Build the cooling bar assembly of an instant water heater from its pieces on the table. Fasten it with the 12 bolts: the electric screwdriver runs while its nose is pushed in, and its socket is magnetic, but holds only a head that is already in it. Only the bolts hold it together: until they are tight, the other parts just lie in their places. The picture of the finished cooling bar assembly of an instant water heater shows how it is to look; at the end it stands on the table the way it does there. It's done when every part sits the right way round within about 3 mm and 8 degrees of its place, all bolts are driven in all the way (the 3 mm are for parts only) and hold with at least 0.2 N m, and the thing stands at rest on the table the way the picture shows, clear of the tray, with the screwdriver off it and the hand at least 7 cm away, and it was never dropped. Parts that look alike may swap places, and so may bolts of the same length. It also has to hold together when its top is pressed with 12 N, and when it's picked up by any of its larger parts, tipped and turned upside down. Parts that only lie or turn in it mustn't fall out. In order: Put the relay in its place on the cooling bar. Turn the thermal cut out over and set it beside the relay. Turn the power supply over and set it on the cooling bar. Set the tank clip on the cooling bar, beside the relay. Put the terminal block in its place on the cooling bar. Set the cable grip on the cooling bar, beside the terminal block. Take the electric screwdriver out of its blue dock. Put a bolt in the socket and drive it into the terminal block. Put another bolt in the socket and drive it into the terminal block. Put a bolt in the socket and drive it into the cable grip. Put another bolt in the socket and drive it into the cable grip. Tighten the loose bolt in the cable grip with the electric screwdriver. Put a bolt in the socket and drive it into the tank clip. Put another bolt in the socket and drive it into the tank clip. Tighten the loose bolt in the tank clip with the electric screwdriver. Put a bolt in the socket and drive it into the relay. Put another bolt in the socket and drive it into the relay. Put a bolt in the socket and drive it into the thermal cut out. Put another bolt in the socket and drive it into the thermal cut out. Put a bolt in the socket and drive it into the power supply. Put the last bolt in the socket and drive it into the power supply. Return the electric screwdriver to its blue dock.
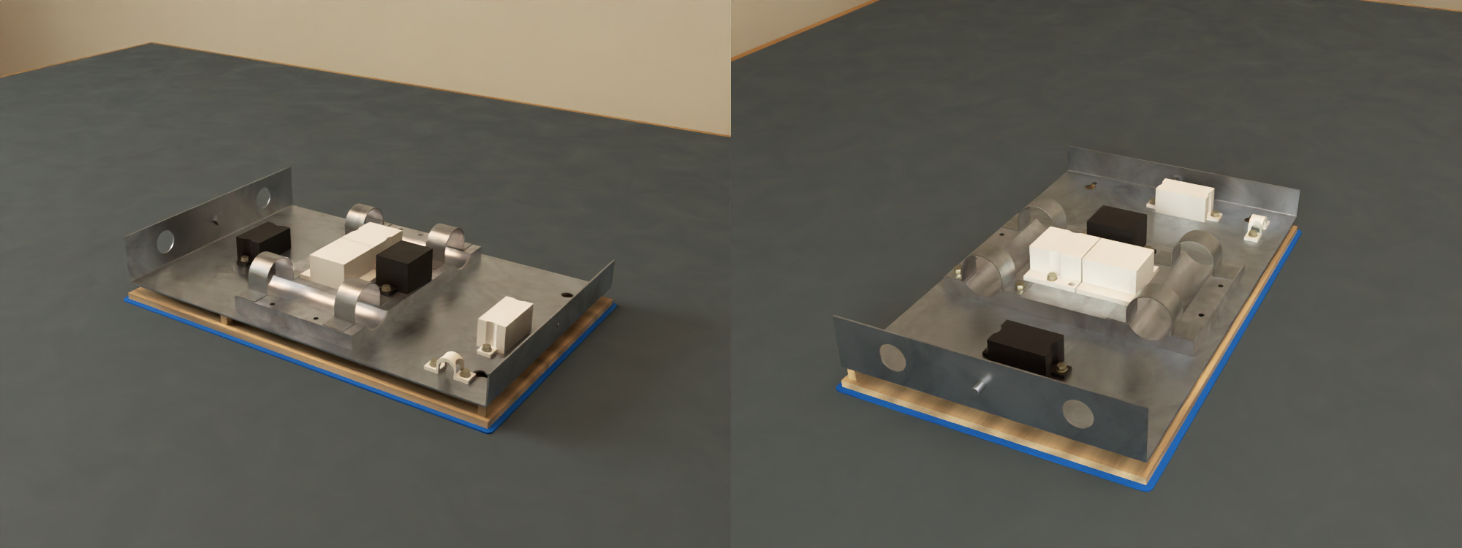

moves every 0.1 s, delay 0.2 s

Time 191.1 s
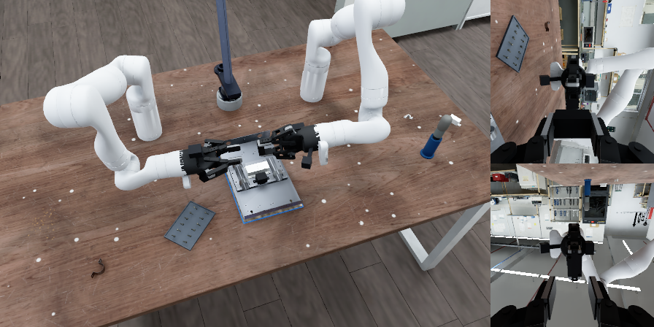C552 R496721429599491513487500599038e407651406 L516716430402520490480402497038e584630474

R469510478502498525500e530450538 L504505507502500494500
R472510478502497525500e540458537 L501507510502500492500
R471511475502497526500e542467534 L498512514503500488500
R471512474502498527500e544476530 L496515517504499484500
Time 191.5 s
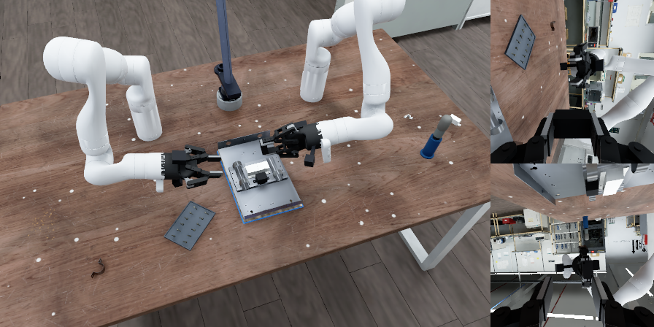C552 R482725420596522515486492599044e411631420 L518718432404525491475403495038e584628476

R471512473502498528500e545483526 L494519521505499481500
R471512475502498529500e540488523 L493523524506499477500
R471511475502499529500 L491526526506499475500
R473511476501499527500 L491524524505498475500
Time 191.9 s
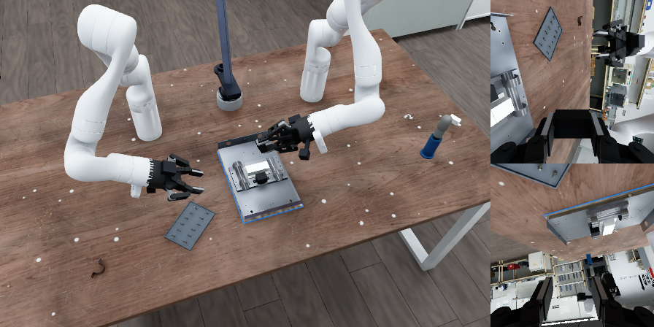C552 R468730410580556519489483598045e428620431 L517725440412547492454412489038e576620484

R475512477501499525500 L493523522505497476500
R477513479501499524500 L493521521505498477500
R478512481501500523500 L493521519504498478500e462489529
R479511482501500522500 L493520517504498480500e457494525
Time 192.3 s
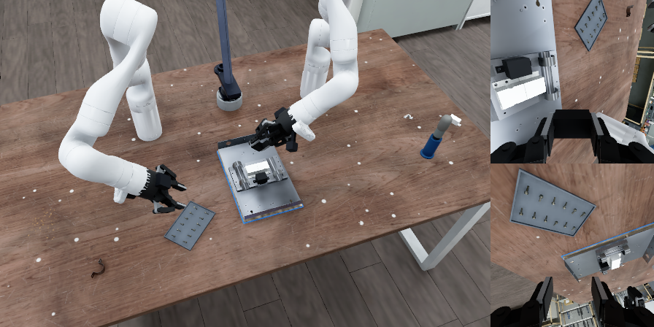C552 R455735400555581522496477597044e438618437 L514734450433574494428433482038e562610498

R478511483501500521500 L494520517504498481500e455499523
R478512483501499520500 L494520517504498481500e454502522
R478512483500499521500 L494521517503498481500e450506522
R477512482500499522500 L494521517503498481500e444512523
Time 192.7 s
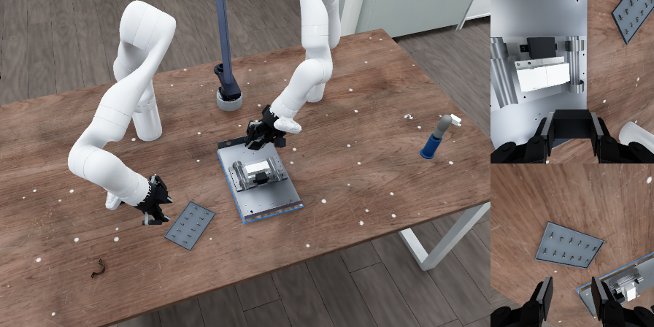C552 R444738393528593524504474597045e448622437 L512742458456590497413457476038e546607508

R477512481500500522500 L494521516503498481500e440518524
R472515478500500526500 L493522516503498480500e435525527
R467517475500500531500 L494522516503498480500e435531528
R465519473500500535500 L495518514503498484500
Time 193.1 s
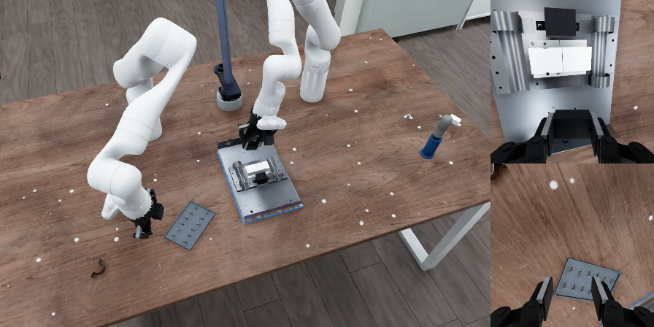C552 R433742386498597524512476596045e459630434 L510750464481598500406482472038e525611518

R463519471499500536500 L497513510502499489500
R465520471499499536500 L499508505501500494500e487509505
R465520471499499535500
R470519475499499531500 L500500500
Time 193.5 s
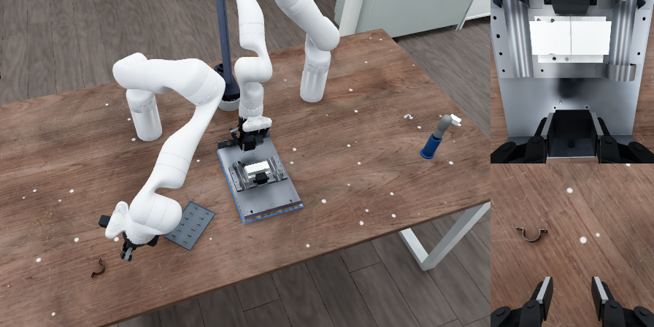C552 R417748374453585525522485596044e474652427 L508756469502600502405502469038e505621527

R474517480499499526500
R480513485499499519500
R488510490499499512500
R493505495499499507500
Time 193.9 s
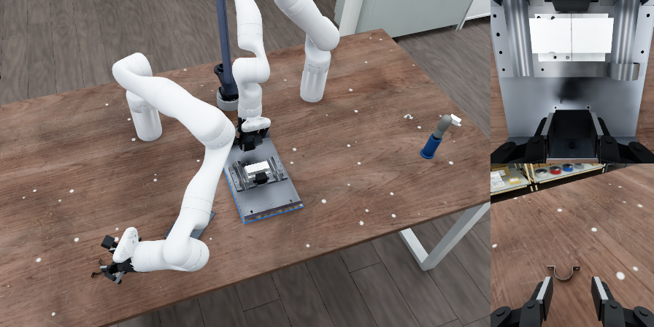C552 R405754364423559524526495596045e481682420 L508756470502600503405503469038e504622527

hold
hold
hold
hold
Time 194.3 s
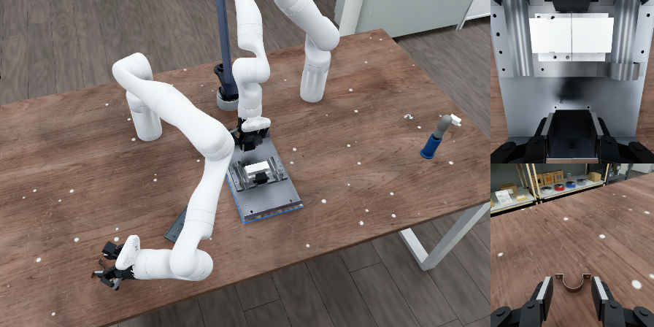C552 R403756363418552523526498597045e481692418 L508756470502600503405503469038e504622527

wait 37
R500501500 L500501500
R498503501 L500503500
R496507502 L500506500
R493513503 L500509500
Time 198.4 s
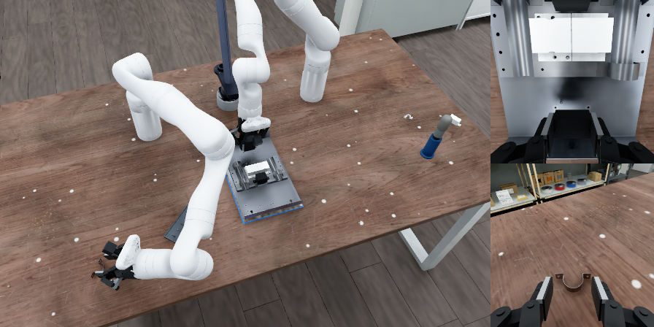C552 R403756363418552522526499597044e481692418 L508756470502600503405503469038e504622527

R491516504e502512501 L500511500
R490517504 L501509500
R492514502 L501506500
R496510501 L500504500
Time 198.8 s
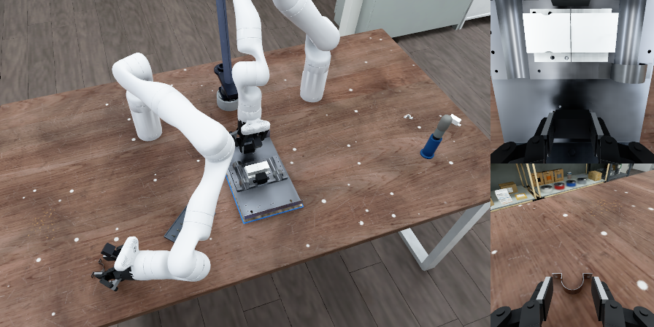C552 R400761364418552523526498597044e482695418 L508760470503600503405503470038e502624525

R497506501 L500504501
R499501500 L500503501
R500500500500500500460 L501503501
R500500500500500500460 L501503500
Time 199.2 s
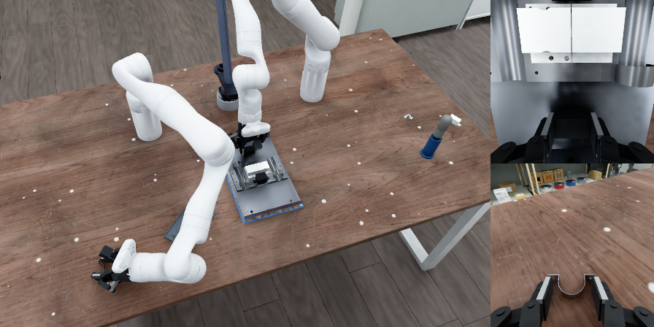C552 R398765364418552523526498597045e481698418 L508762470502600503405503469038e502625524

R500500500500500500460
R500500500500500500490 L500502500
R500499500500500500490
R500499500500500500490
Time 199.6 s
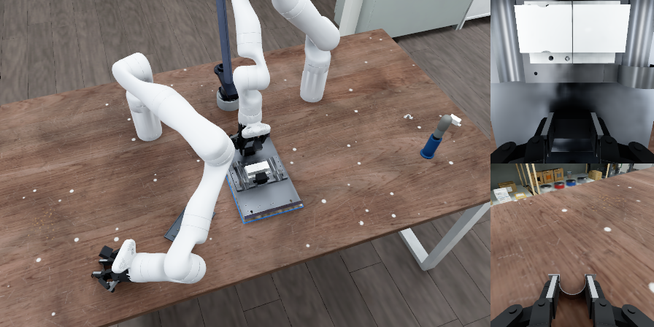C552 R398765364418552523526498597029e481698418 L508763470502600503405503469038e502625523

hold
R500497500
R501493500
R501488499
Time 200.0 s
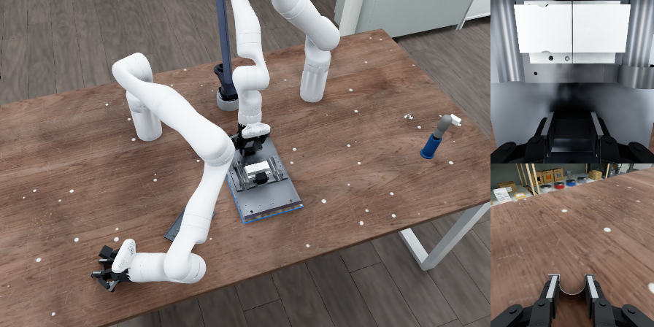C552 R398765364418552523526498597029e481698418 L508763470502600503405503469038e502625523

R501487499
R500489500
R500492500
hold
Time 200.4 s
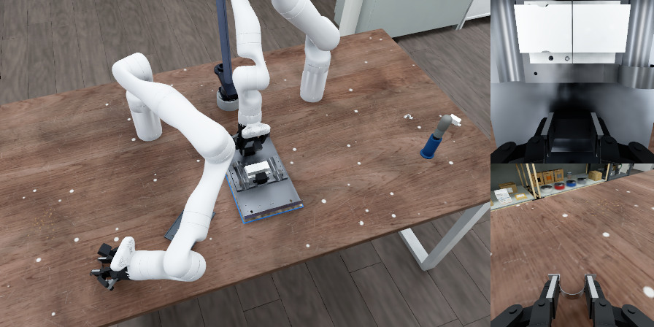C552 R398761364418552523526498597029e482695418 L508763470502600503405503469038e502625523

R500499500
hold
hold
hold
hold
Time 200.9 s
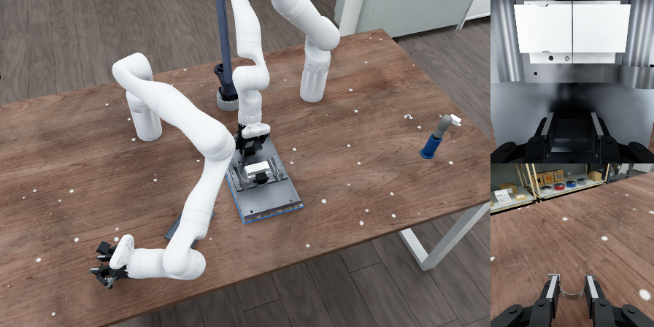C552 R398759364418552523526498597029e482693418 L508763470502600503405503469038e502625523

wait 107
L501501500500500500515
R501499502501498499500 L501501500500500500507
R502499505503497498500
R504497510506494496500
R505497514509492495500
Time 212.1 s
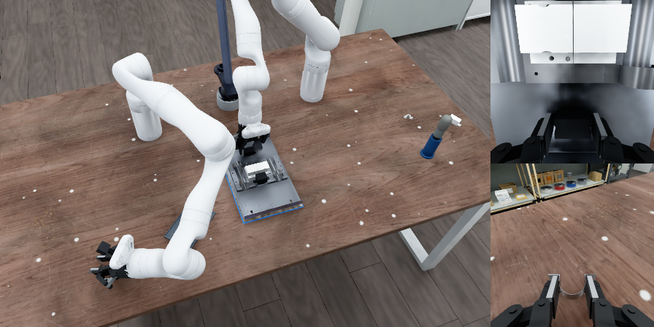C552 R398759364418552522525498597029e482693419 L509763470503600503405504469045e501625523

R507494519512488493500 L499499500
R510494522515486491500 L499496500
R512493524517484490500 L499492500
R514493525517483490500 L500489500
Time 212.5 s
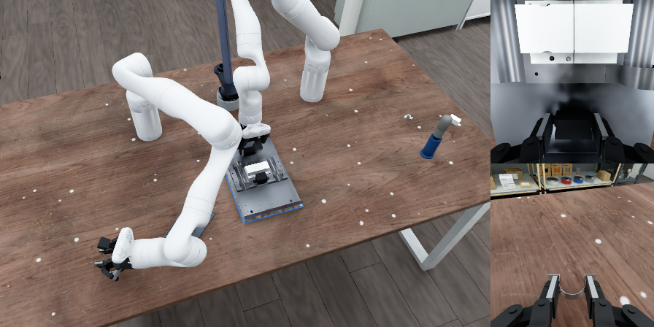C552 R400758370419556519512484598029e487685424 L509763470503600503405503469045e502625523

R515493525517482490500 L502485501
R516493525517482490500 L505482500500499500500
R516493525516481491500 L512482501
R517493524515480491500 L519483504501499500489
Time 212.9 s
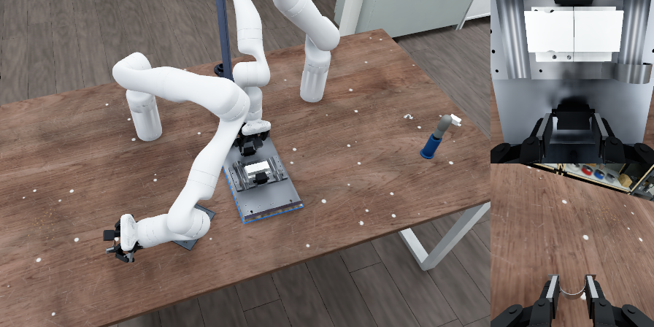C552 R405755379424564514484461590029e490668434 L509759470502600503405503469045e504623526

R517493523515480491500 L530484507501498500500
R517493522515480492500 L539486508500497500500e522483504
R518494522515480492500 L547489512500497500500
R518495522514479492500 L551491513500497500500
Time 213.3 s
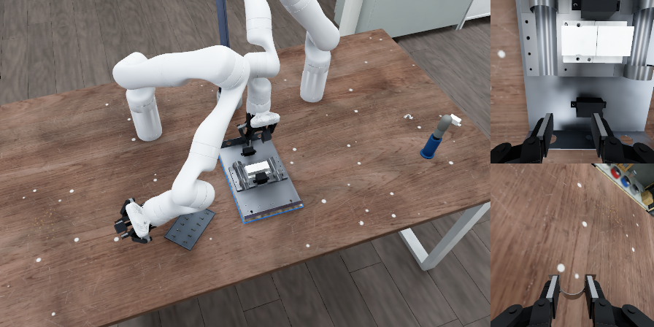C552 R412753388430571509454446570029e489651443 L517751471502600503406503467035e511616528

R518494522514478493500 L555492514500497499500
R519494522513478493500 L555493514500497499500e529486498
R520494523513478493500 L555493514500497499500
R520494523512478494500 L555492513500496499500
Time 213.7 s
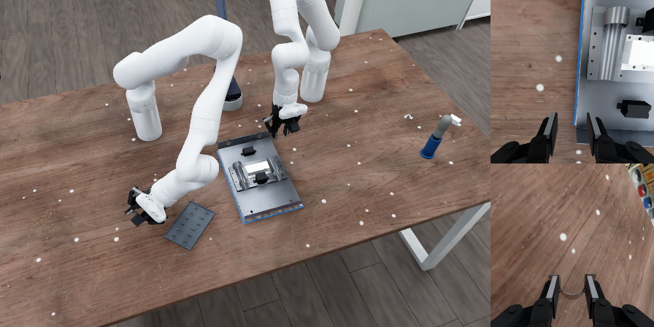C552 R420751396436577503430440539029e484636452 L538747477502600503407503463034e523609528

R520494522512477494500 L556493513500496499500
R520495521511477494500 L557495512501497500500e528492492
R520495521511477495500 L556495512501497499500
R521495522510476496500 L556494512500497499500
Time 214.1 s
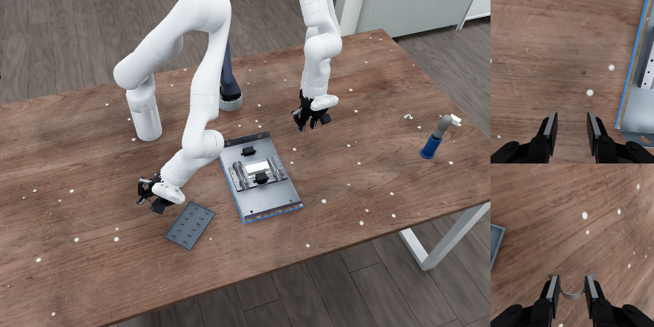C552 R431749406445583496417445498029e474621464 L564744483501600503409503458034e540602526

R522495521510476496500 L556495512500497499500
R521495521509476496500 L555496509500496499500
R522496520509475496500 L555496510501496499500e521502482
R522496519508475497500 L556497513501497499500
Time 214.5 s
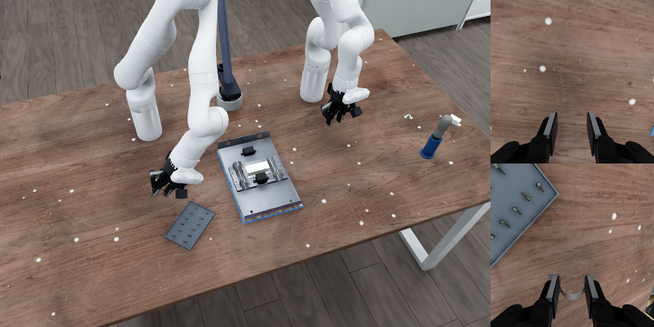C552 R440748414451587491420451465029e469615470 L585742487501600503411502455034e550600524

R522496519508475497500 L556498514500497500500
R523497519507475497500 L555499511500497499500e527506477
R523497519507475498500 L554499511500496499500
R522497519506474499500 L555500512500496499500
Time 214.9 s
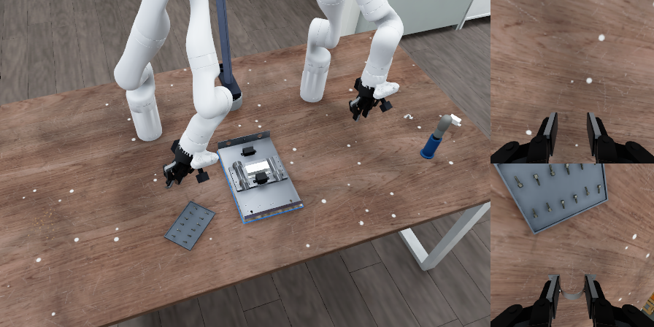C552 R450747422460590485437461433029e461608476 L608740492501600503413503451034e561601516

R522497519506474499500 L557501513500497500500e537512476
R523498518505474499500 L556503513500497500500
R525499517504474499500 L557504514500496500500
R524500518504474500500 L557505515500496500500
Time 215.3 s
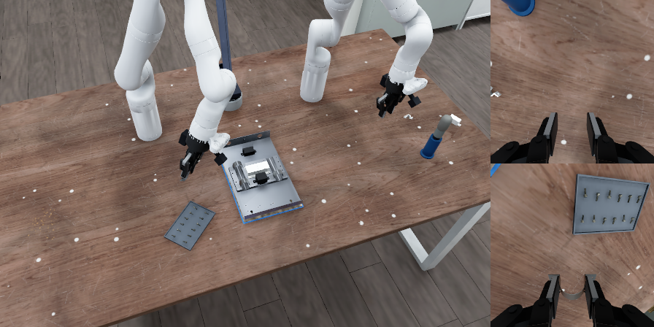C552 R462746432470593479471470409029e454604482 L635740498501600504416503446034e579607504

R525500518503474500500 L557505514500497500500e545519486
R526499519502473501500 L555506513500497499500
R525500518502473502500 L554507513499497499500
R525500517502474502500e501499510 L554509513499497500500e546523495
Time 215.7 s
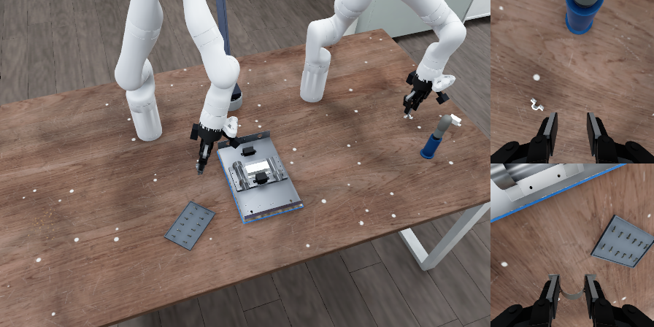C552 R472746439478594474503474403029e453603485 L656742503501600504418503442034e594612498

R525500516501474502500 L554510513499496500500
R525500515500474502500 L553513512500496500500
R526501515499473502500 L552514512500497499500
R527502515499473503500 L549516510500497499500e541530502
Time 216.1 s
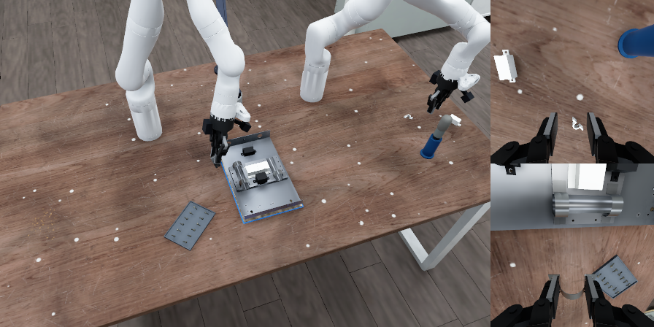C552 R483746448486594469541477412029e453603489 L679746509500600504421503438034e613622495

R527502514498474504500 L543515509499497499500
R527502513498474504500 L534513508
R527504513497474504500 L523509506499499500500
R526505511496474504500 L515507503
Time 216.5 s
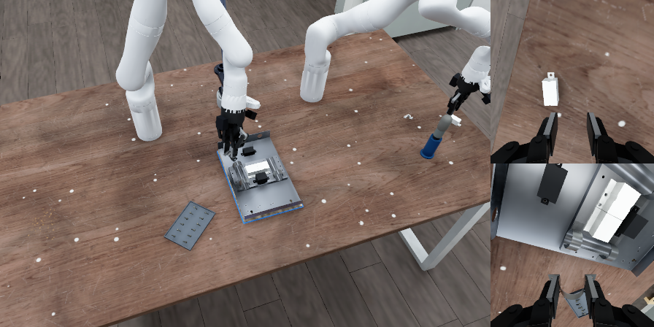C552 R494746455494593464573479435029e456603491 L699752513501600504424503435034e631634496

R527506511496474505500 L507504501500499499500
R527506510496474505500
R527508510495475506500
R528508509494475506500
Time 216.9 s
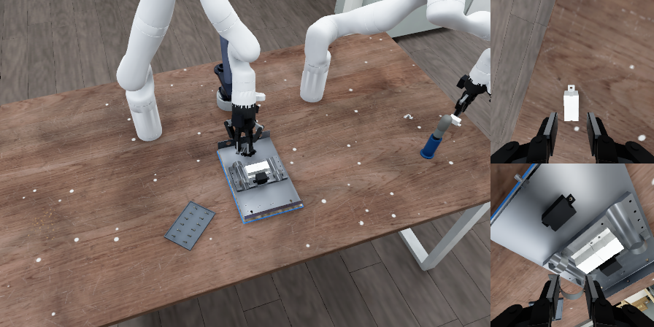C552 R505749460503591459593482468029e461606494 L707756515500600504425503434034e637639498

R526509508493476506500
R523510506493477506500
R521509505494480505500
R518507503495484504500
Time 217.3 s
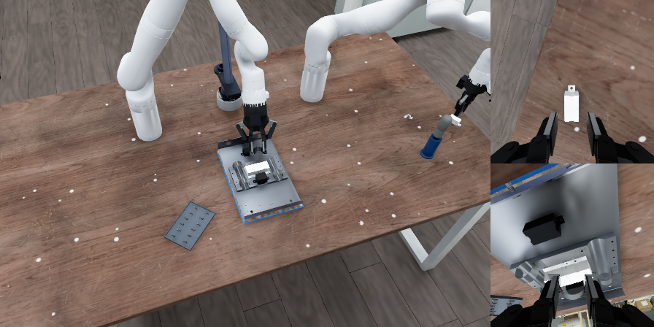C552 R515752464511588454599491505029e469610497 L706755515501600504425503434034e637639498

R512506502497489503500
R508504501498493502500
R504502501499496501500
hold
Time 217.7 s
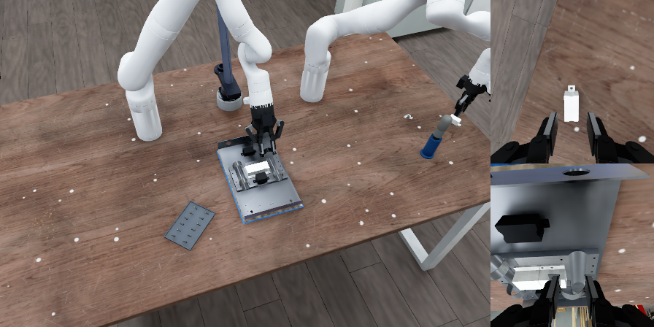C552 R522756466516586451596499529029e475614500 L706755515501600504425503434034e637639498

hold
hold
hold
hold
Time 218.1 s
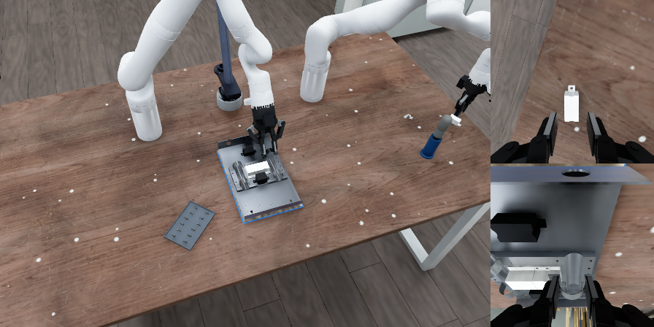C552 R523757466517585451595500533029e476615500 L706755515501600504425503434034e637639498

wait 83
R501501500 L500502500
R501504500499500500500 L500505500
R501507500e507505508 L500511501
R501510500 L500516501
R501509500 L500519501
R500507500 L499519500e506511496
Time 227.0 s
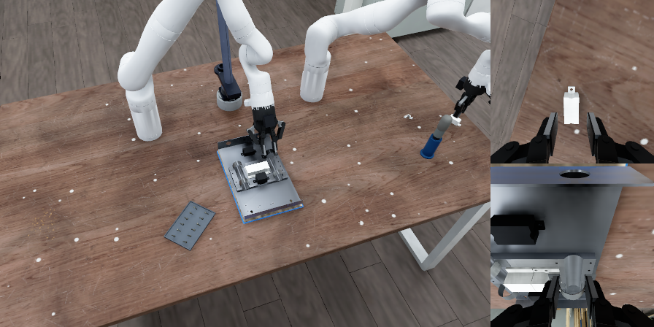C552 R523758466517585450595500532029e478616501 L707757515501600504425503434034e637640498

R499505500 L500514501
R499504500 L499508501
R501503501 L500504500
R501503501 L500501500500500500466
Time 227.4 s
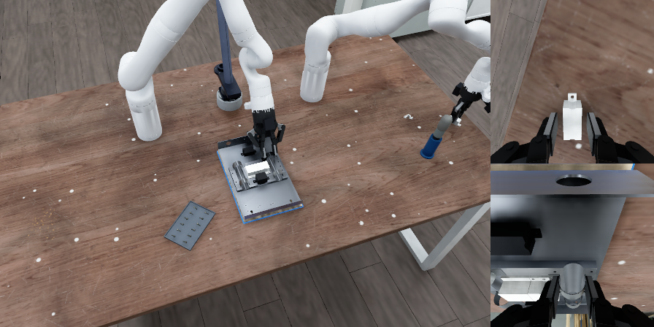C552 R523761466517585450595500532029e480618503 L706765515501600504425503434034e640644496

R501503500
R500502500
R500502500
R500502500
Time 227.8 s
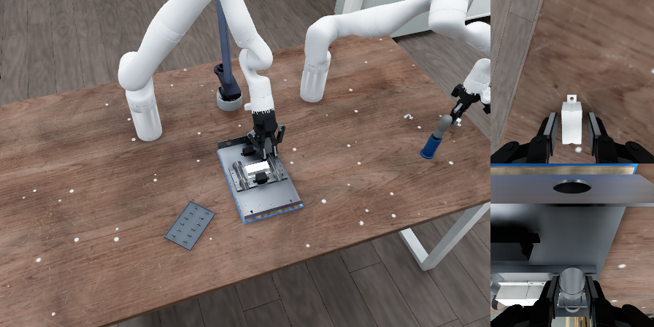C552 R523763466517585450595500532029e481619503 L706766515501600504425503434032e640644496

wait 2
L500498500
L500495500
L501491500
L500488500
